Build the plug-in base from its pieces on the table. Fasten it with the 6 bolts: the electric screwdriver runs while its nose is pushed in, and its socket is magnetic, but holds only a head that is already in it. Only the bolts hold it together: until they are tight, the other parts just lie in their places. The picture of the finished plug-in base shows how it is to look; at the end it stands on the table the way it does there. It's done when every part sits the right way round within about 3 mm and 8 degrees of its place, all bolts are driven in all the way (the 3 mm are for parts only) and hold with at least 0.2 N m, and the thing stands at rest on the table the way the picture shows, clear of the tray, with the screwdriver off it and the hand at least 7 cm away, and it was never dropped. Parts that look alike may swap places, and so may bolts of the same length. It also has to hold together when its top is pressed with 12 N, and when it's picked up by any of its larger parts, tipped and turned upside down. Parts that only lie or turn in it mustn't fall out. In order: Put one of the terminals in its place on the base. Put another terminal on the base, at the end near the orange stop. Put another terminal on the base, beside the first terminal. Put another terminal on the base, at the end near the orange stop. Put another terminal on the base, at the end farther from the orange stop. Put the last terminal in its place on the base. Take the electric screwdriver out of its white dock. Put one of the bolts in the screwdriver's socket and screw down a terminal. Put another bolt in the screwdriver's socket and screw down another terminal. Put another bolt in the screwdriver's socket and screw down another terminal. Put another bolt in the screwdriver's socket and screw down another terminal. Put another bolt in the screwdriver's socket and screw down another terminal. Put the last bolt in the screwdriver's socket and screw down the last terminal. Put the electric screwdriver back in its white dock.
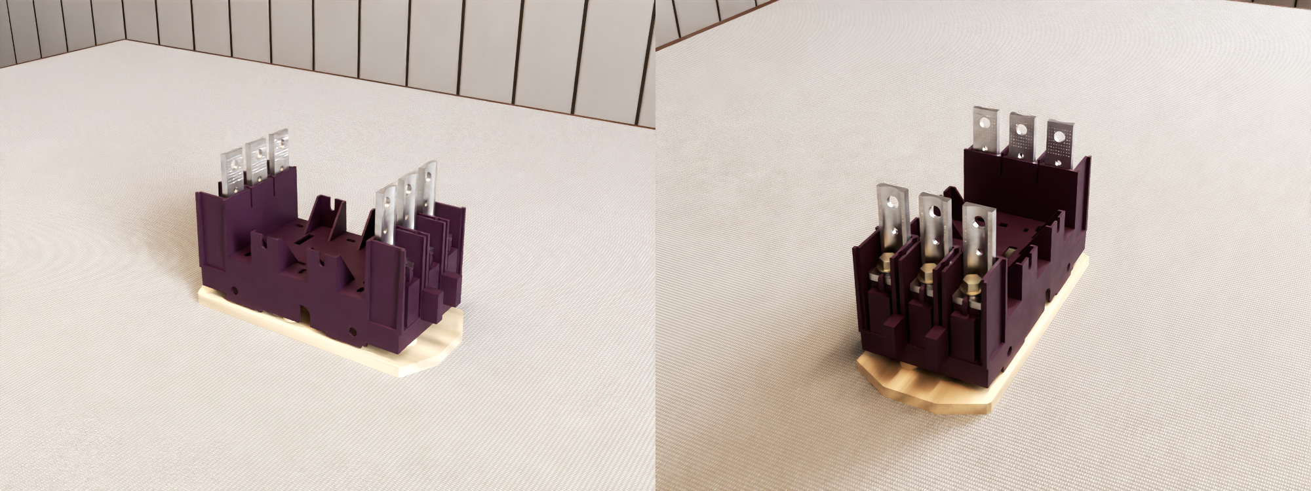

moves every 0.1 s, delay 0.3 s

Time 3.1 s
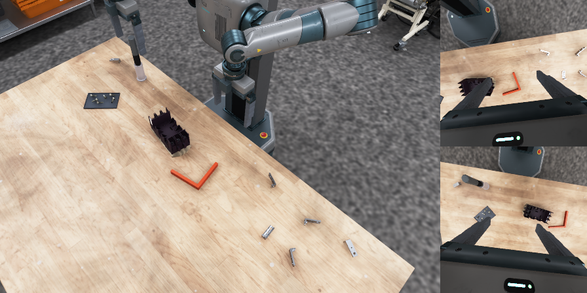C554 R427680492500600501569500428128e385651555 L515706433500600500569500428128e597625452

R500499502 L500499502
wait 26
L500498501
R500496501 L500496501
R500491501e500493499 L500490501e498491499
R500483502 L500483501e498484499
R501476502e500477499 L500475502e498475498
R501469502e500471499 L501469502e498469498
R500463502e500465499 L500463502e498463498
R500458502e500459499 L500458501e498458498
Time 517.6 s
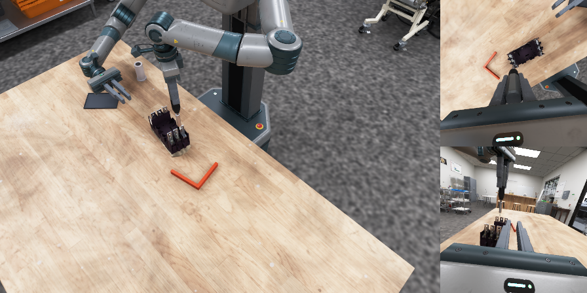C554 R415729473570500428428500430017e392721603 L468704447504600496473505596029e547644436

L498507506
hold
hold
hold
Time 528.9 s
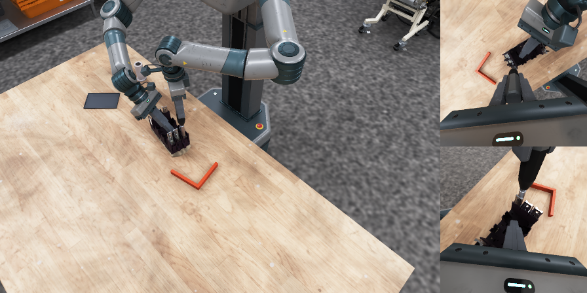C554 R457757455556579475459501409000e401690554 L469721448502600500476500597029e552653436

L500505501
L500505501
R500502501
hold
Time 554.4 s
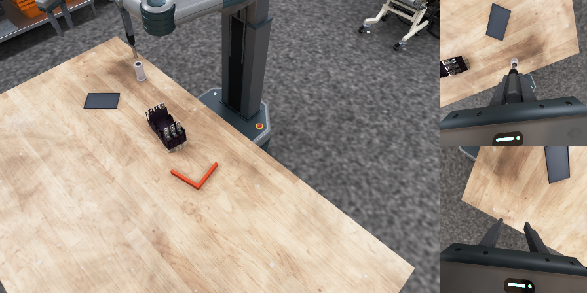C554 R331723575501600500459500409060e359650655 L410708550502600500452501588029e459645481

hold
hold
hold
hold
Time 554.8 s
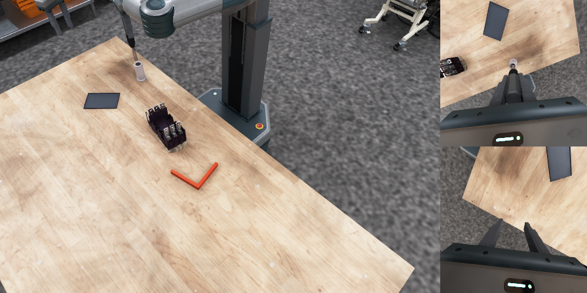C554 R330723576501600501459501409060e359649655 L409712551502600500452501588029e458647482

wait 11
L502501499
L503505499
L504509498501500500500
L505513498
L504515498
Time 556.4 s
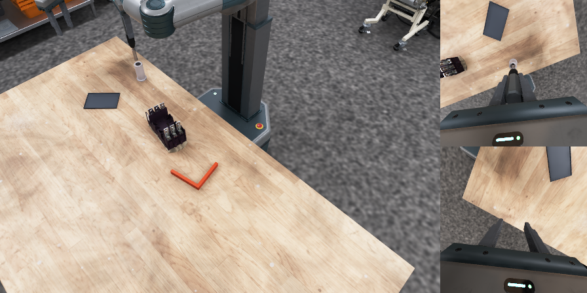C554 R330723576501600501459501409060e359649655 L410712551502600500452501588029e458648482

L504516499
L502516500
L502517501
L501522501e500512502
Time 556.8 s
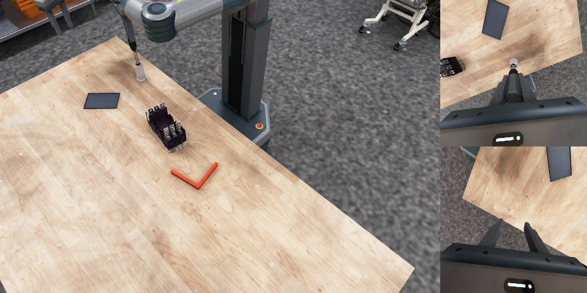C554 R330723576501600501459501409060e359649655 L410717550502600501452500588029e459650481

L501528500
L502533500
L502534500
L502530500
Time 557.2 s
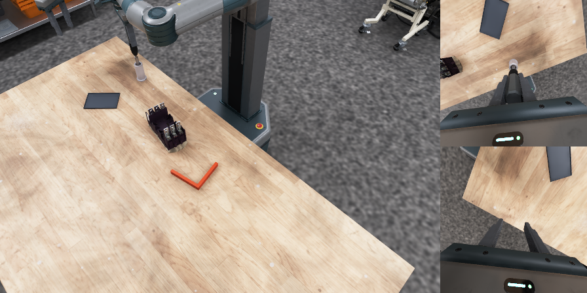C554 R330723576501600501459501409060e359649655 L410723551502600501452500588029e459654481

L502522500
L502515500
L502510501
L502507500
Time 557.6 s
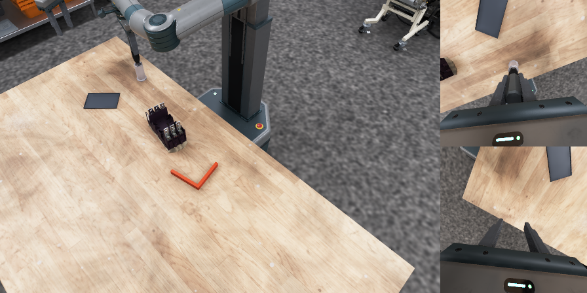C554 R330723576501600501459501409060e359649655 L411734550502600501452500588029e460660482

L502505500
hold
hold
hold
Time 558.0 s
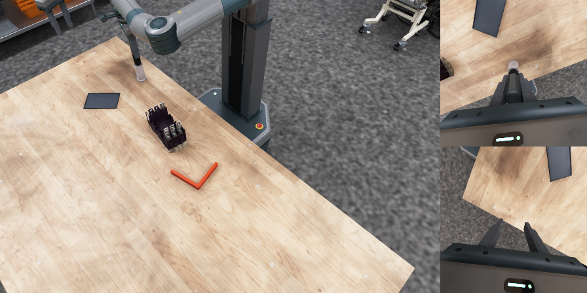C554 R330723576501600501459501409060e359649655 L411738551502600501452500588029e460663482

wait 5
L502502500500500500529
hold
hold
L501500500
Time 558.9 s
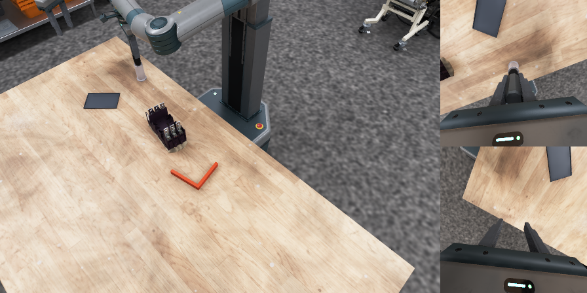C554 R330723576501600501459501409060e359649655 L411738551502600501452500588029e460663482

L501497500
L501494500
L501487500
L501477501
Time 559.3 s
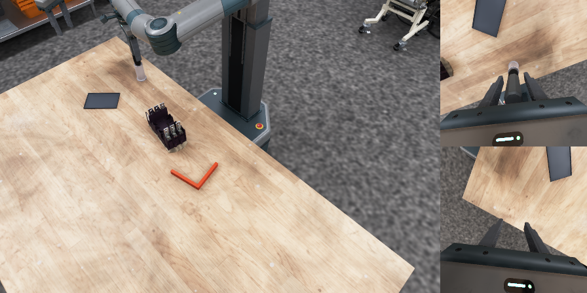C554 R330723576501600501459501409060e359649655 L411739551502600501452500588058e460664482

L501466501
L501455500
L501448500
L502446500
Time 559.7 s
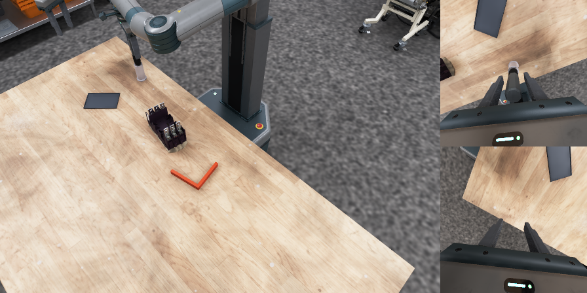C554 R330723576501600501459501409060e359649655 L411735551502600501452500588058e460662482

L502449500
L502457501
L501465501e498477502
Re500502498 L502475501
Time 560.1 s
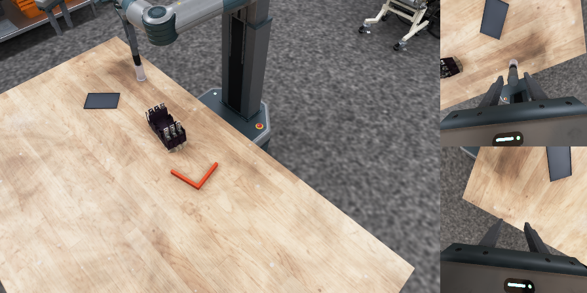C554 R330723576501600501459501409060e359649655 L410719551502600501452500588058e459654481

L501483500
L502492500
R501499500
hold
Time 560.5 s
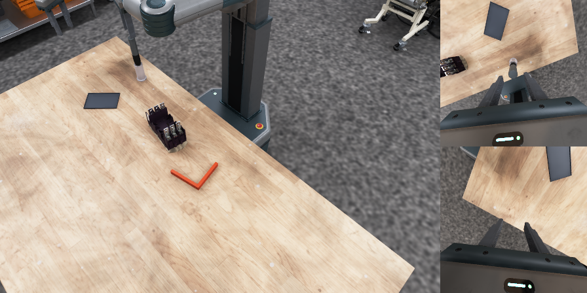C554 R330723576501600500459501409060e359648655 L410708551502600501452500588058e459646481

hold
hold
hold
hold
